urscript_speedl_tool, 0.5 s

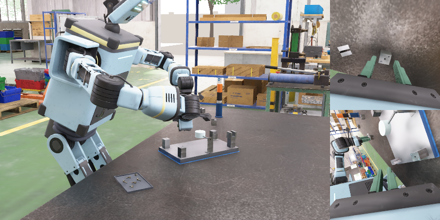R 61 391 1471, -14 50 85, 8 86 -50, 12. L 109 507 1943, 0 100 0, -24 0 -97, 47. Base. Camera 558, 0 22 97, 100 0 0

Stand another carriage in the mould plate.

speedl(in_tool([0.000, 0.000, 0.000, 0.00, 0.00, 0.00]), a=5) # right
rq_move(227) # right
speedl(in_tool([0.004, -0.001, 0.046, 0.00, 0.00, 0.00]), a=5) # left
rq_move(147) # left
set_base([0.000, 0.000, 0.000])
